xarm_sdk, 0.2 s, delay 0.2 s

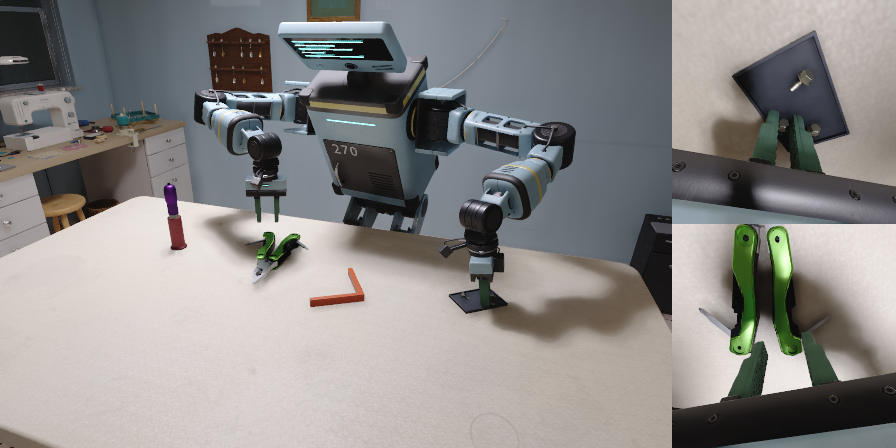R 467 -103 105, 1 -2 -100, 59 -81 2, 38. L 426 517 18, -3 18 -98, -99 -16 0, 14. Base. Camera 1366 670 601, -78 -47 -40, -52 86 0
right.set_servo_cartesian([467.4, -102.9, 104.7, 178.9, 0.2, 36.1])
right.set_gripper_position(297)
left.set_servo_cartesian([426.2, 516.8, 18.2, 180.0, 10.2, -80.9])
left.set_gripper_position(105)
base.move(0.0, 0.0, 0.0)

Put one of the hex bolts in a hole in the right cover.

right.set_servo_cartesian([466.9, -105.0, 105.3, 179.9, -0.2, 35.1])
right.set_gripper_position(375)
left.set_servo_cartesian([426.1, 517.0, 23.7, 180.1, 10.2, -81.0])
left.set_gripper_position(0)
